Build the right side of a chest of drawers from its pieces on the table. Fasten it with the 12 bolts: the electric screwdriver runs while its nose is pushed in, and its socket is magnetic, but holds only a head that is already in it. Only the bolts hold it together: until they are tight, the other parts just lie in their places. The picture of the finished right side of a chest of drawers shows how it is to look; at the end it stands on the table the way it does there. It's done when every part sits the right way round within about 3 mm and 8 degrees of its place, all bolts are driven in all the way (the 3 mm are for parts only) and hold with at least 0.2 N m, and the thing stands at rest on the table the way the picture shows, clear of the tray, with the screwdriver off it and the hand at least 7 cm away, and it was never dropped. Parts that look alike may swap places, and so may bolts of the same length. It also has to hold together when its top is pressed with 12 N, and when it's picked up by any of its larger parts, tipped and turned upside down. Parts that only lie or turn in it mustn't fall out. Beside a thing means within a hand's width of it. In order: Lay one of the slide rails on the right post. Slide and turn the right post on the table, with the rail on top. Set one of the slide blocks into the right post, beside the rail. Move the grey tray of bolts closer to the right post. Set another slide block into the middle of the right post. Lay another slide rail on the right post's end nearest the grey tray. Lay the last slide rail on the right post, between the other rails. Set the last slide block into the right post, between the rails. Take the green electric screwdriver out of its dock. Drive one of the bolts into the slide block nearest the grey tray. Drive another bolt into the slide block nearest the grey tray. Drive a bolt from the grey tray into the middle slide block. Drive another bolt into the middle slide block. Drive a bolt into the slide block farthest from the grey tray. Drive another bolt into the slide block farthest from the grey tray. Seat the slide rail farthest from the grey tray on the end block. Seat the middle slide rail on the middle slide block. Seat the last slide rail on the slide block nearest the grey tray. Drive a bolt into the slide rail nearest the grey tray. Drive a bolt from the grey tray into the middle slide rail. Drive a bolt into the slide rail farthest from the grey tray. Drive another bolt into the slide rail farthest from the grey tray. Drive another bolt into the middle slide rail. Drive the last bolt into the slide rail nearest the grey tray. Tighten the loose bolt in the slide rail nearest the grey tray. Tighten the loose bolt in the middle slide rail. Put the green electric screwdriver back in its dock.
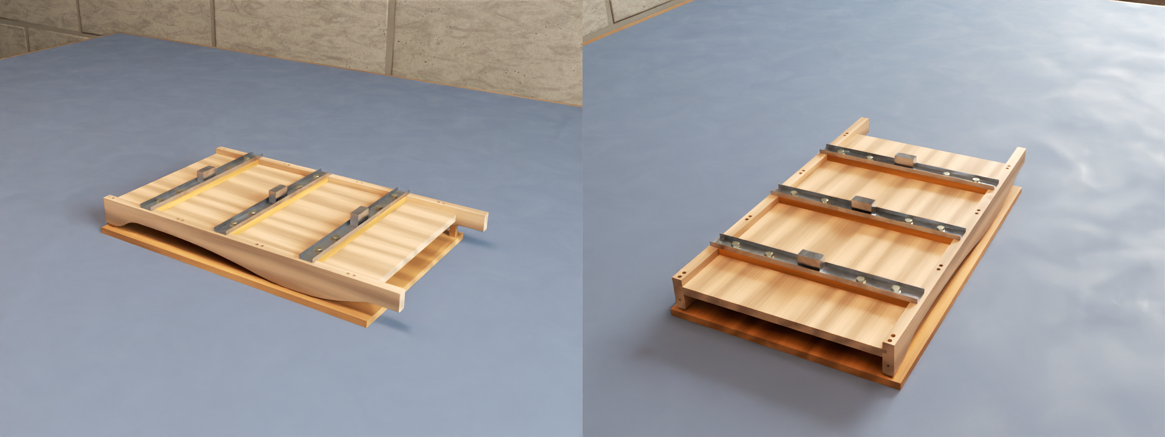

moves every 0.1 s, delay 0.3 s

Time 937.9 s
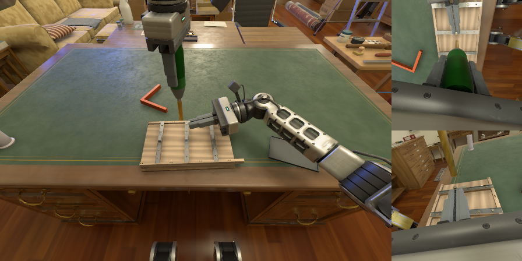C551 R496591330403517481481501598001e589580280 L490553330501600500480500402037e425511301 E500550

R498500499
R500500499
hold
hold
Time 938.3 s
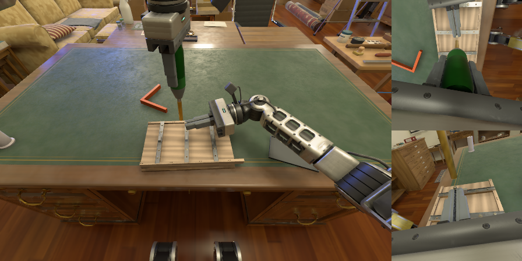C551 R493592330403516482481501598001e587581280 L490553330501600500480500402037e425511301 E500550

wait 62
L502499500
L503500500
L505502499
L506502499
L506501498
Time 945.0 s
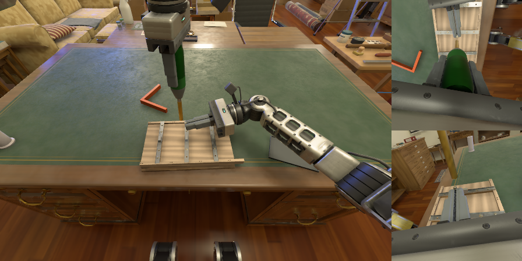C551 R493592329403517482481501598001e587581280 L490553330501600500480500402037e425511301 E500550

R500499500 L504501499
L502502499
L501502500500498500500
L500502500500491500500
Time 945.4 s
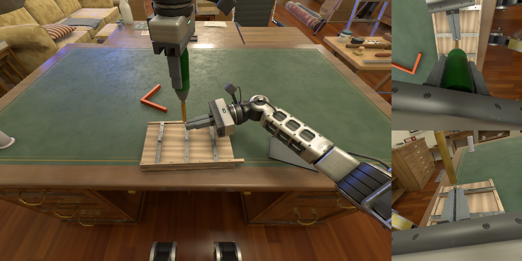C551 R493592329403517482481501598001e587581280 L493554330501600500480500402037e427511301 E500550

L500501500500484500500
L499500500500481500500
L500500499500481500500
L500500498500481500500
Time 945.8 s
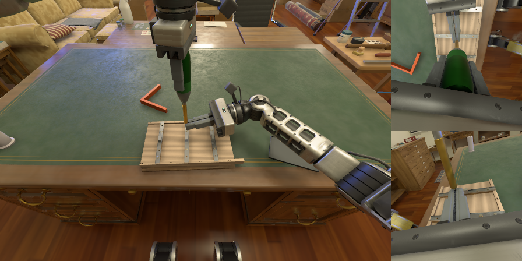C551 R493591329403517482481501598001e587581280 L493556330500600500486500401037e427512302 E500550

L501499498500481500500
L501499499500481500500
L501500500500481500500
L500500501500481500500
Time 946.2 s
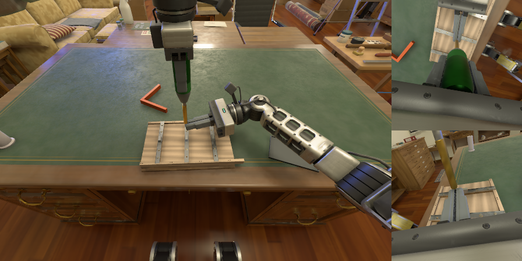C551 R493592329403517481481501598001e587581280 L493556329501600500515500401037e427511301 E500550

L499500500500481500500
L499500499500481500500
R500499500500500501500 L500500499500481500500
L501500500500480500500e501494499
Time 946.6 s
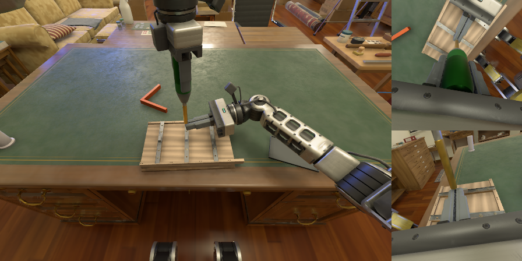C551 R493592329403517482481501598001e587581280 L493556329500600500543500410037e427510301 E500550

L501500501500480500500
L500500501500481500500
L500500500500481500500
L500500499500481500500
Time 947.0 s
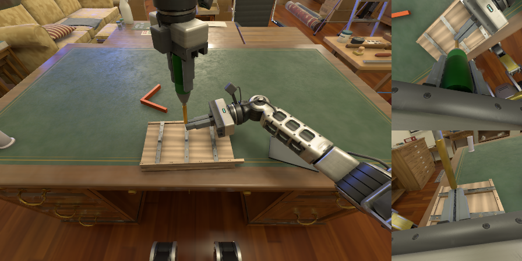C551 R493592330403516482481501598001e587581280 L493556329501600500567500426037e427509301 E500550

L500499499500481500500
L500500499500481500500
L500500499500483500500
L500501499500490500500
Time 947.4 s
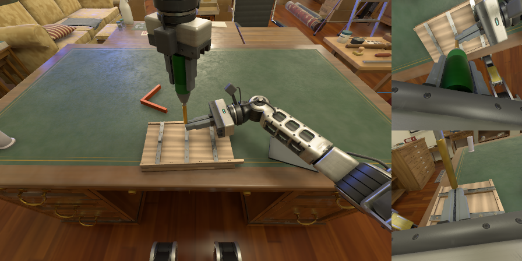C551 R493592329403516482481501598001e587581280 L493556329501600500586500449037e427508300 E500550

L501502500
hold
hold
L500501499
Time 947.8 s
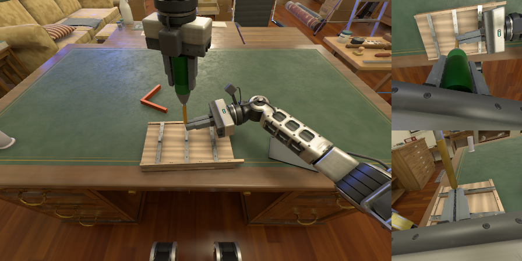C551 R493592329403516481481501598001e587581280 L493557329500600500595500470037e427507300 E500550

hold
hold
hold
hold
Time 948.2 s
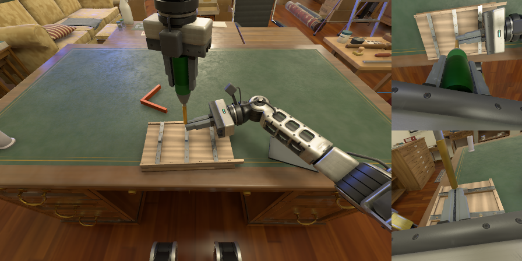C551 R493592329403517482481501598001e587581280 L493557329500600500596500470037e428507300 E500550

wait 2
L500499500
L500496500
L499494498
L499491495
L498491493
R500502499 L497493493
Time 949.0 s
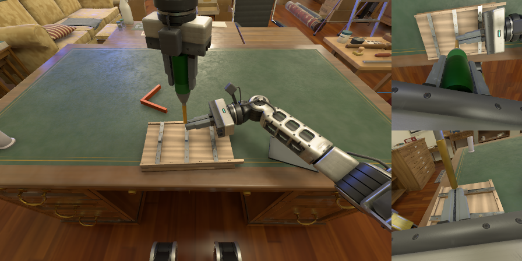C551 R493592330403516482481501598001e587581280 L493556329500600500595500470037e428507300 E500550

L497496494
hold
hold
hold
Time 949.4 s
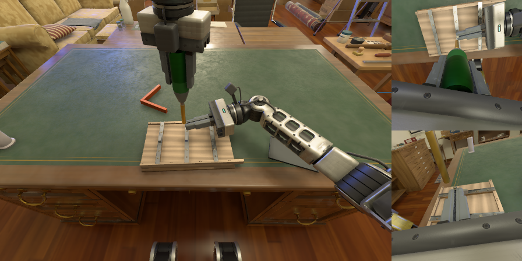C551 R493592330403516482481501598001e587581280 L492553326501600500595499470037e426505299 E500550

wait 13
L500499501
L501499502
L502500503
L503502505
L503503506
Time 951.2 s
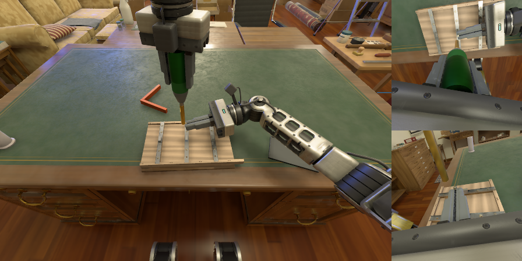C551 R493592329403516482481501598001e587581280 L492553326501600500595499470037e426505299 E500550

L502502505
R500500500 L501501503
L500502502
L500502501500504500500
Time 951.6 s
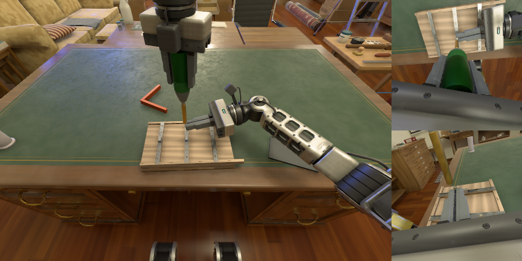C551 R493592329403516482481501598001e587581280 L493555328501600500595500470037e427506300 E500550

L500501500500511500500
L499500500500517500500
L499500499500519500500
L499500499500519500500
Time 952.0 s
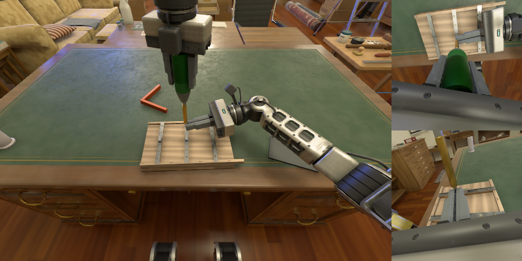C551 R493592329403516482481501598001e587581280 L493556329501600500595499468037e428507300 E500550

L500499499500519500500
L501499500500519500500
L500499500500519500500
L499499501500519500500
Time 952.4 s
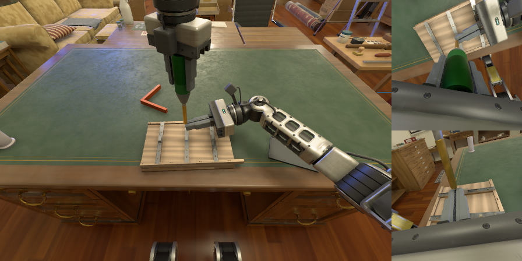C551 R493592330403516482481501598001e587581280 L493556329500600500581500441037e427509301 E500550

L498499501500519500500
L499499500500519500500
L500499499500519500500
L501499500500519500500
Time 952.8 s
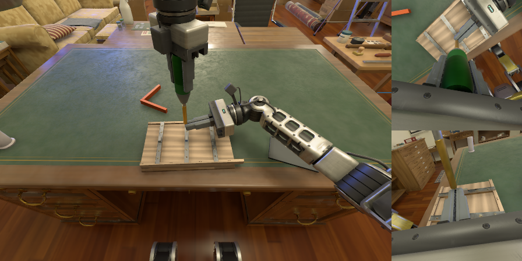C551 R493592330403516482481501598001e587581280 L493556329500600500563499422037e427510301 E500550

L502499501500519500500
L501500501500519500500e501499500
L500500501500520500500
L499499500500519500500
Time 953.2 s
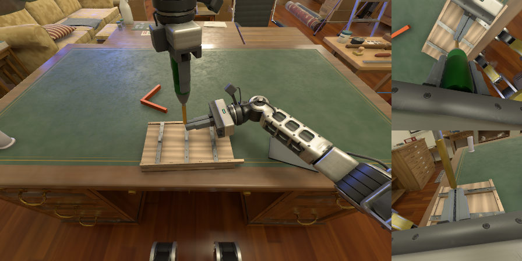C551 R493592330403516482481501598001e587581280 L493556329500600500538500407037e427511301 E500550

R500499500 L499499500500519500500
L500499500500519499500
L500499500500519500500
L501499500500516500500
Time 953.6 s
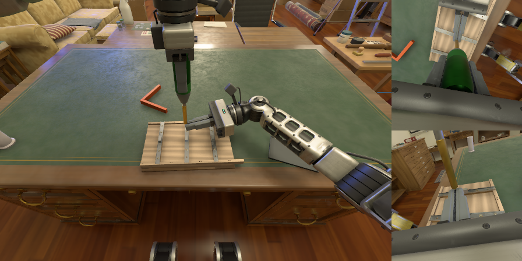C551 R493592329403516482481501598001e587581280 L493557330500600500509500400037e428511301 E500550

L500500500
L500501499
hold
hold
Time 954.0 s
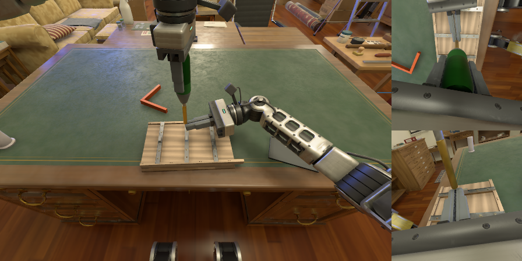C551 R493592330403516482481501598001e587581280 L493557330500600500481500402037e427513302 E500550

hold
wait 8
R500500500500500500514
hold
hold
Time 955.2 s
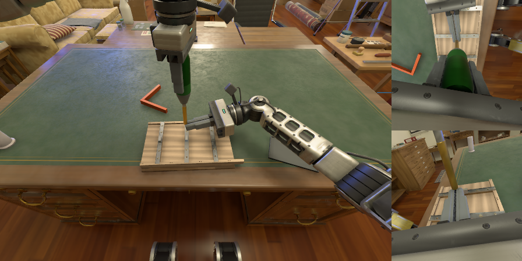C551 R493592329403516481481501598001e587581280 L493557330500600500481500402037e427513302 E500550

hold
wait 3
R504500500
R508499501
R515499502501499499500 L500498500
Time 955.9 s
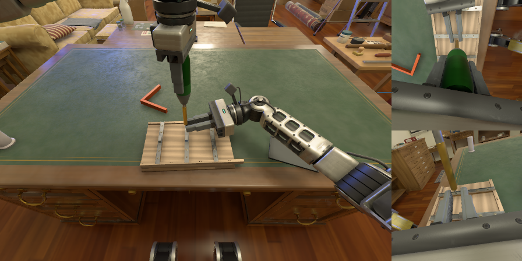C551 R493592330403516481481501598015e587581280 L493557330500600500481500402037e427513302 E500550

R521499502503497497503 L499497500
R529501501505496495500 L500498498
R534503499506494492495 L501501495
R537503497508492490500 L501506490
